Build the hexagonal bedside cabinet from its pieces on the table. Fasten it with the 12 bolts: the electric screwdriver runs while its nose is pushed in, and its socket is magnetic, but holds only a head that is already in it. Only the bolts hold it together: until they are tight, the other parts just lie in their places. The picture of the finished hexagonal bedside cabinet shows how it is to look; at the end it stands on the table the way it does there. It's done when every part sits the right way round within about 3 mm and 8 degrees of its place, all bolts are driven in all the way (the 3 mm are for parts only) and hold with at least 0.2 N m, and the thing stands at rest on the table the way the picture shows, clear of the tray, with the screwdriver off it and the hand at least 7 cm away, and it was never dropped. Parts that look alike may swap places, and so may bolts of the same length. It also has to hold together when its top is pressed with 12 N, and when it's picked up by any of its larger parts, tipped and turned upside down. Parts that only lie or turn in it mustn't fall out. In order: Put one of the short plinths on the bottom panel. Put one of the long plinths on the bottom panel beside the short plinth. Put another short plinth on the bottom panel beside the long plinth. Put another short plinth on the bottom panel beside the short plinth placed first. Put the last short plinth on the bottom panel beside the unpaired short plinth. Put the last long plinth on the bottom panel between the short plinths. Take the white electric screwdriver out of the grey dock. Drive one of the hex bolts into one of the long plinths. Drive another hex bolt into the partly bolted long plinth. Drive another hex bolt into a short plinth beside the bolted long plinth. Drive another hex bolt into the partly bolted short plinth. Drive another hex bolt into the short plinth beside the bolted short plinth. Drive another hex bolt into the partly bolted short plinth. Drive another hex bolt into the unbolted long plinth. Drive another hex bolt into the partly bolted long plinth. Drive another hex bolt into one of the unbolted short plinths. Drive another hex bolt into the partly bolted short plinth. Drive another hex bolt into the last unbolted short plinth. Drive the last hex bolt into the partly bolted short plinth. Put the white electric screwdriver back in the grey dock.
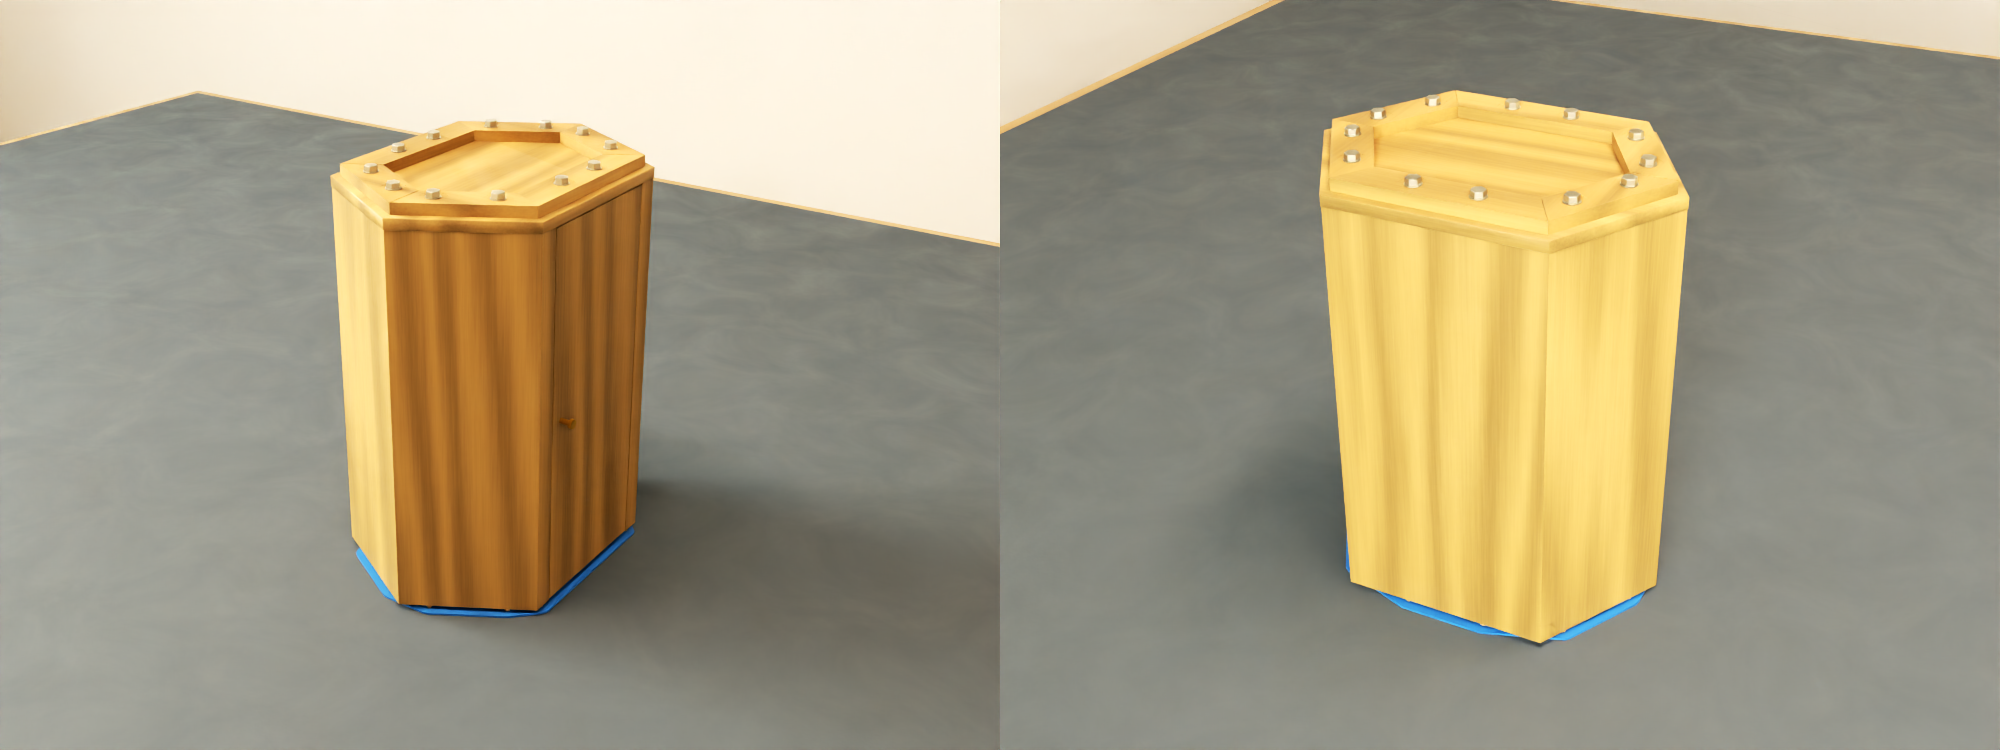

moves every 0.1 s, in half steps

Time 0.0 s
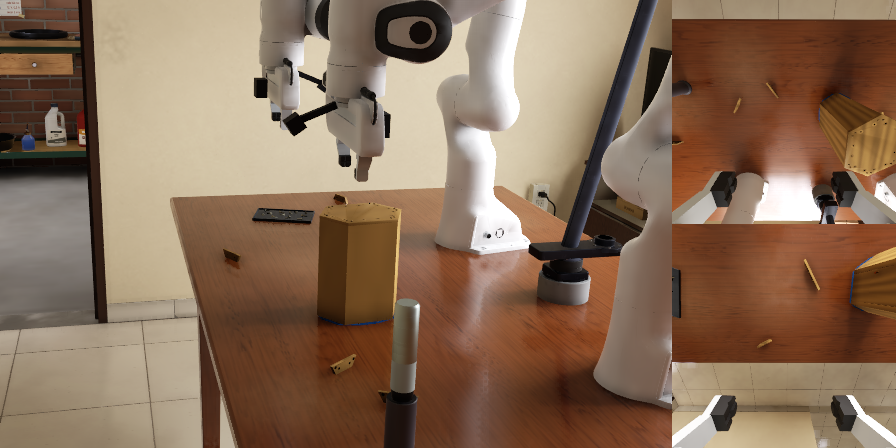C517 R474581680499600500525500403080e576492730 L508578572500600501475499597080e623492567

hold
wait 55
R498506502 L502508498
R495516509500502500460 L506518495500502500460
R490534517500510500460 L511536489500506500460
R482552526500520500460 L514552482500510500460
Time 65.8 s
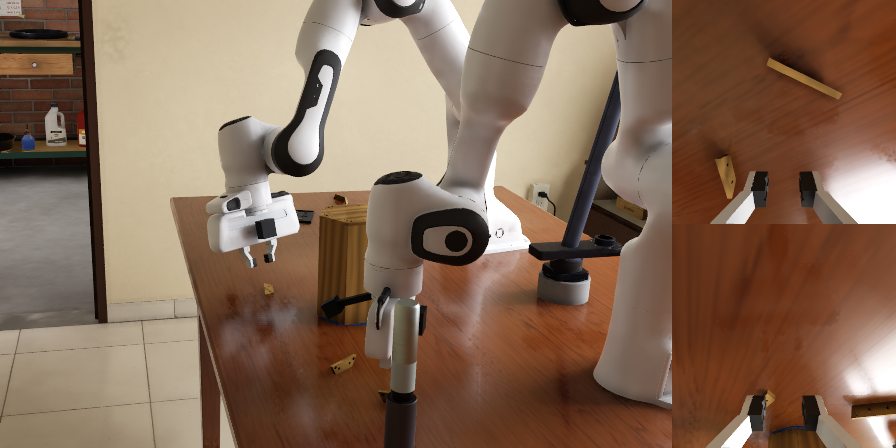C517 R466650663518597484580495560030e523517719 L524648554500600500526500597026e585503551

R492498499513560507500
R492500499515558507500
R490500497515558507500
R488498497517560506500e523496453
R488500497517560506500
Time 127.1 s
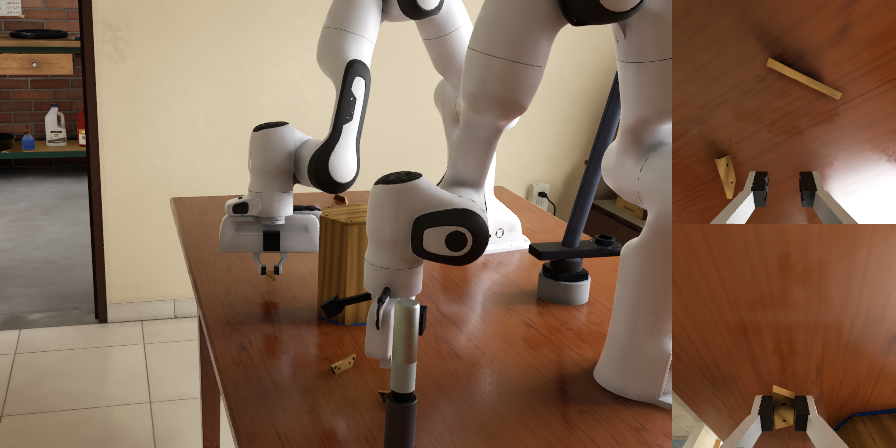C517 R471648649501599486599501512016e530516706 L524648554500600500526500597026e585503551

R517420504500508500500
R523410508502510500500
R531406509502510498500
R539402508500510498500
R543402504500510498500
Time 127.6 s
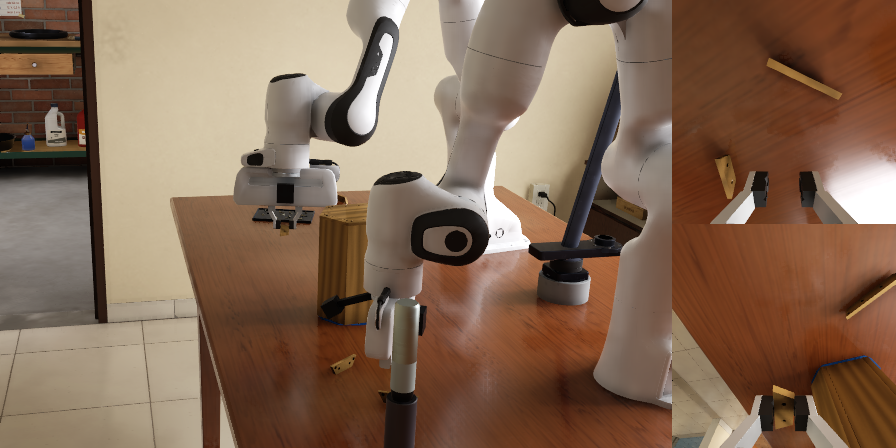C517 R479624652499599486600501503016e548502714 L524648554500600500526500597026e585503551

R546402499502510500500
R550406493502510500500
R553412485500510498500
R556422474500510498500
R553440465502510498500
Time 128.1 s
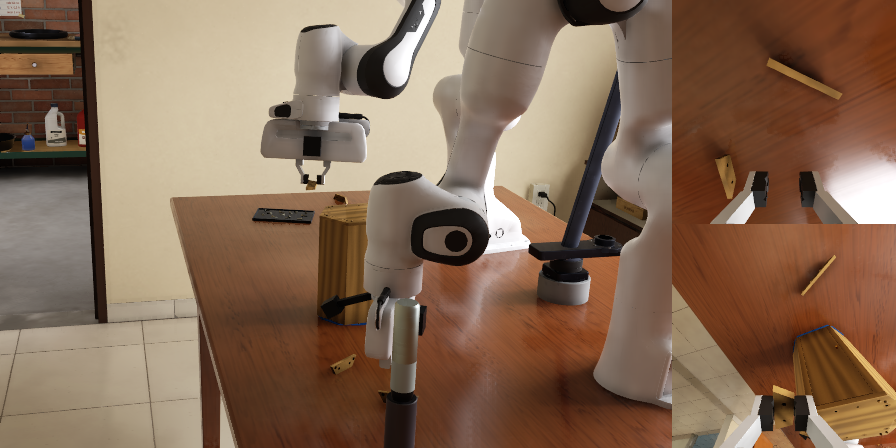C517 R493601648498599486600501493016e569494722 L524648553500600500526500597026e585503551

R546458457502508500500
R539474448502506498500
R532486439500506500500
R518504434500508500500
R506518437498506500500
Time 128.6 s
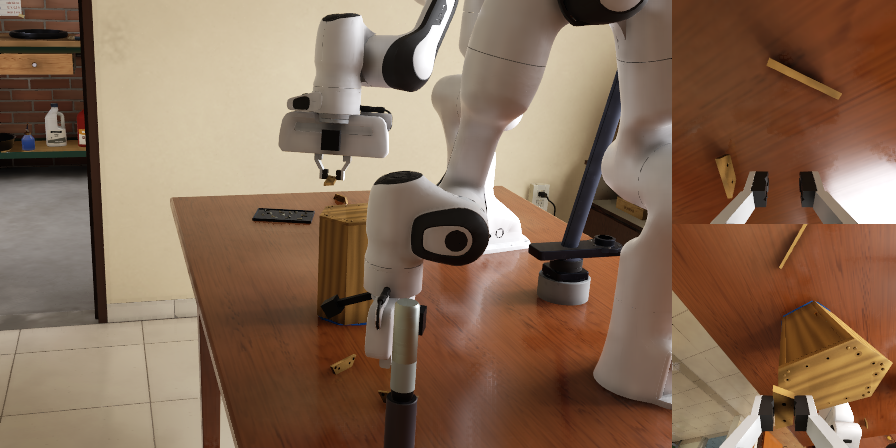C517 R500597635497599487599501486016e571494721 L524648554500600500526500597026e585503551

R499528450498504500500
R497530466498502500500
R498526484
R499520494
hold
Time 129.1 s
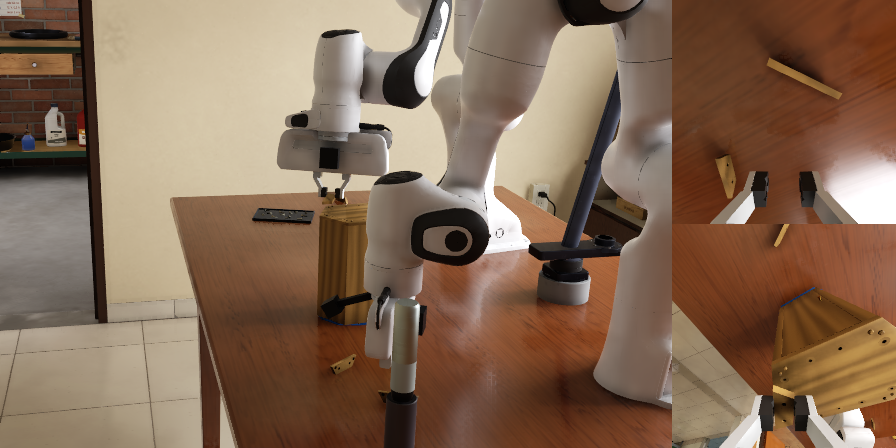C517 R500604627497599487599501484016e564496715 L524648553500600500526500597026e585503551

hold
hold
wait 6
R500502500
hold
hold
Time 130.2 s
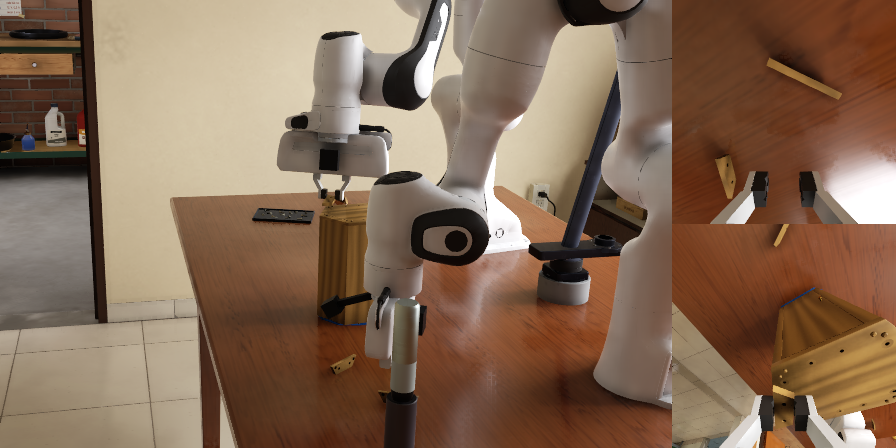C517 R500604627497599486599501484016e564496715 L524648554500600500526500597026e585503551

hold
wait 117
R500506500
R500512502
R500514502
R500512500
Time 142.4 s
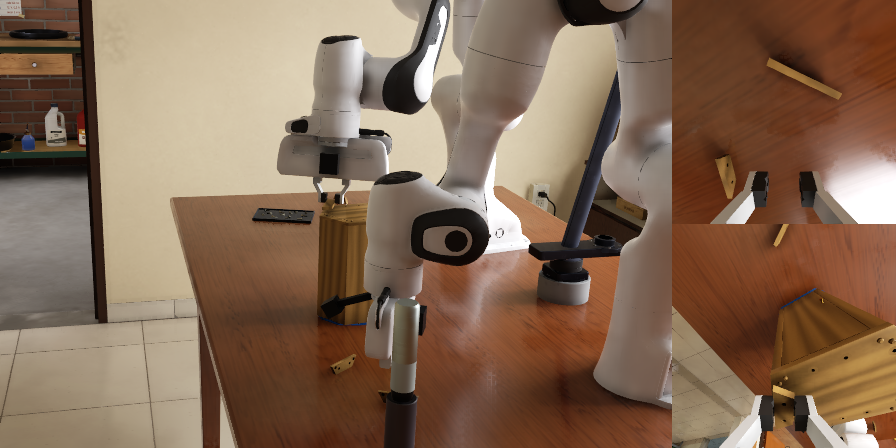C517 R500606627497599486599501484016e563496714 L524648554500600500526500597026e585503551

R500510498
R500510498
R500506500
R500506500
hold
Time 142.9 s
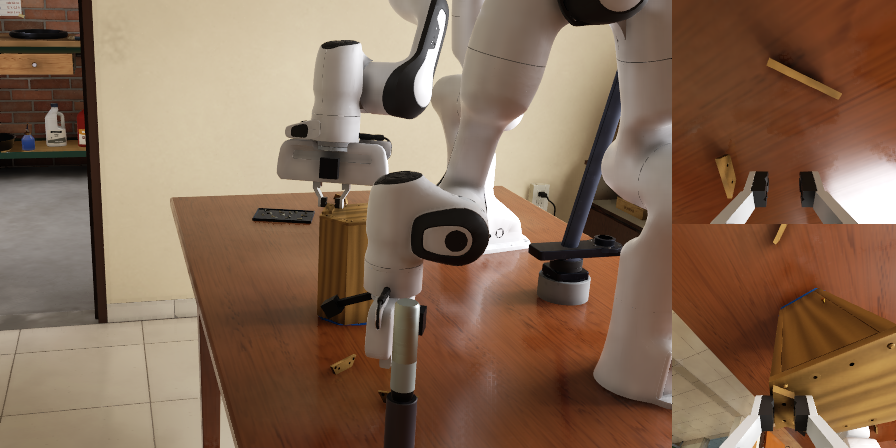C517 R500608627497599486599501484016e562497714 L524648554500600500526500597026e585503551

R500506500
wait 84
R498502502
R498500502
R498498502500502500514
hold
hold
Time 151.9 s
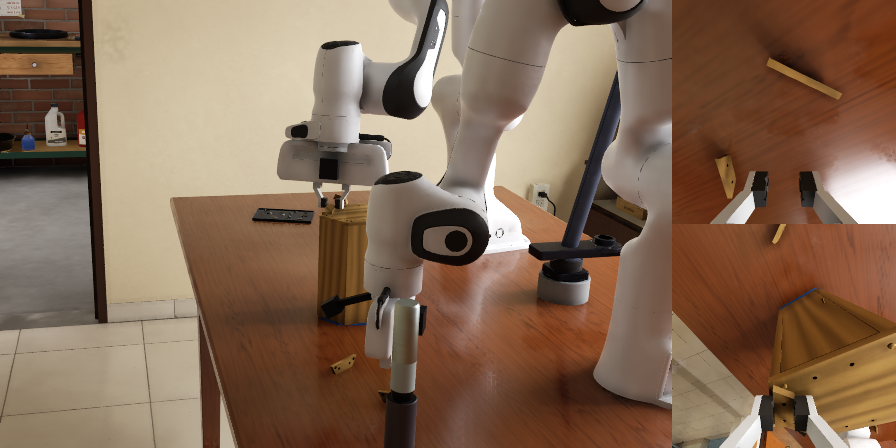C517 R500608627497599486599500484016e561497714 L524648554500600500526500597026e585503551

hold
hold
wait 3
R500496500
R500488500
R500476500
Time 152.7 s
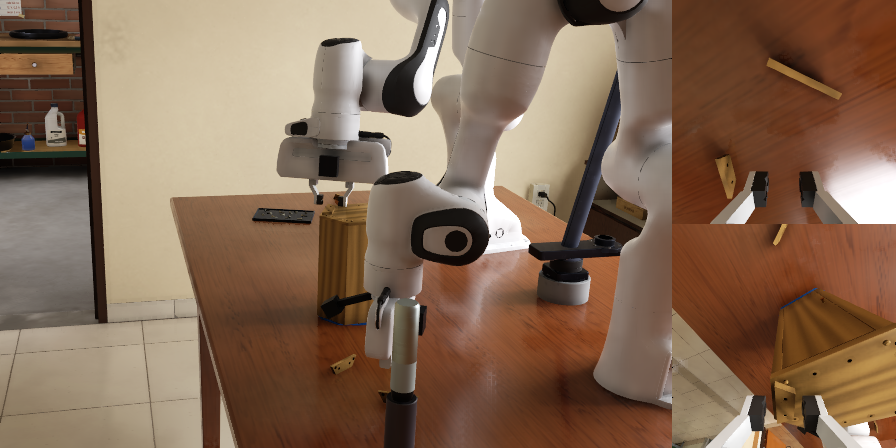C517 R500606627497599486599501484030e562497714 L524648554500600500526500597026e585503551

R500462500
R497458510502502500496
R496464522502506500500
R492476545504512498500
R491484567504516498506
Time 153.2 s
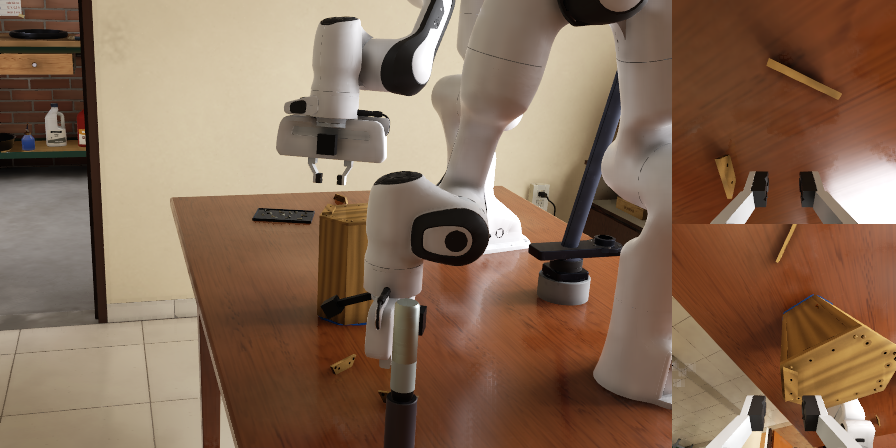C517 R499598632497599488598501479030e569494719 L524648554500600500526500597026e585503551

R486494586506520495500
R487512594506522495500
R482530596506526497500
R481544590506526497500
R482558582508526497500
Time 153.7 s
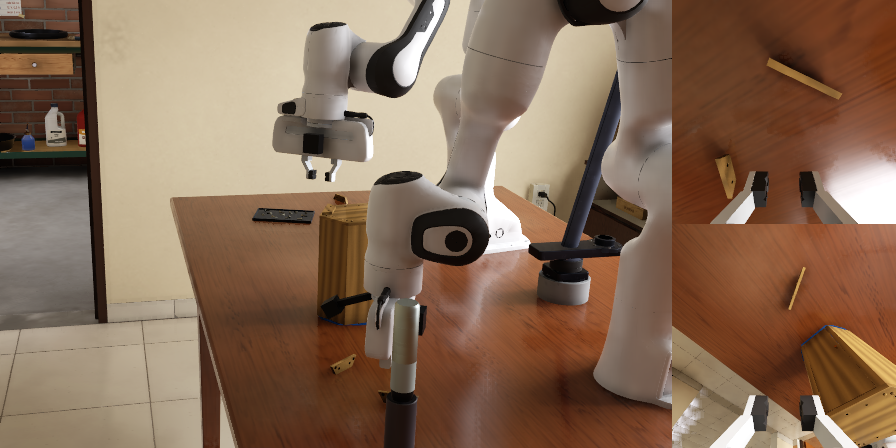C517 R494604658498600493590499457026e575493725 L524648553500600500526500597026e585503551

R489574569508524497500
R492586559506524497500
R493592549506526497500
R494594541506526499500
R495594533504524500500
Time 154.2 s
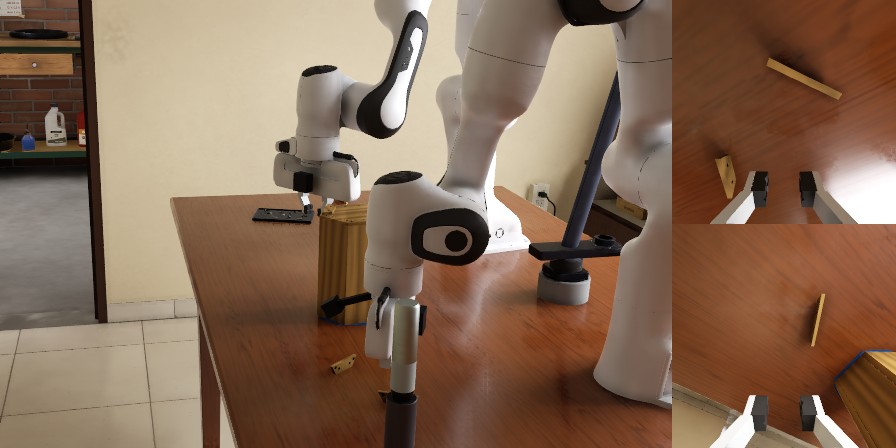C517 R492627671499600499578500437026e562495721 L524648554500600500526500597026e585503551

R496586524502520500500
R498572518502514500500
R501554510
R500536504
R500520500
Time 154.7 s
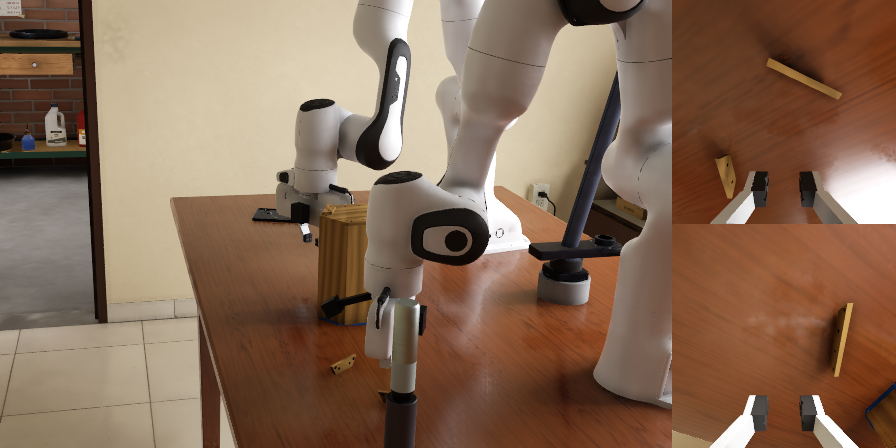C517 R492642675500600500572500431026e548501717 L524648554500600500526500597026e585503551

hold
hold
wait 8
R500500500500502500500
hold
hold
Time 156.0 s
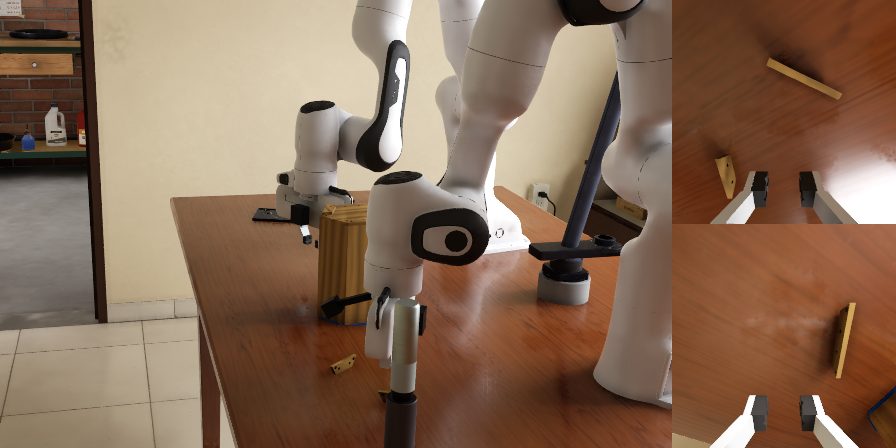C517 R492643675499600500572500430026e547501716 L524648553500600500526500597026e585503551

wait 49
R502498502
R507496507
R514494521
R528494535500498500500
R540498542
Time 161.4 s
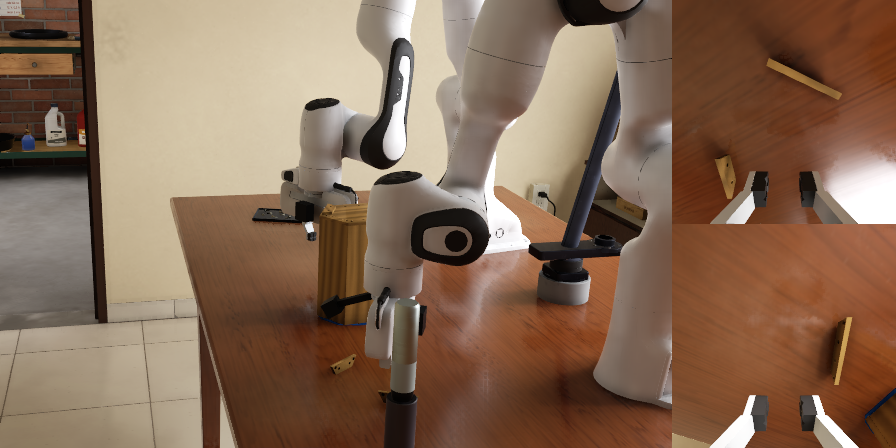C517 R495642679499600500572500431026e550500718 L524648554500600500526500597026e585503551

R548502535
R546506518
R540512496
R531518473502498500500
R519524452
